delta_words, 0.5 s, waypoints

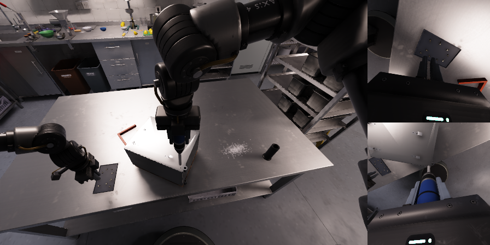R -14 355 259, 0 100 -1, 100 0 0, 37. L -401 643 261, 4 100 2, -38 0 93, 9. Base. Camera 1498, 0 73 68, 100 0 0

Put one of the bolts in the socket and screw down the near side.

R up 2 close 37 L left 15 down 55 near 7 tipnear 2 ccw 9 tipleft 2 open 1 B500500500
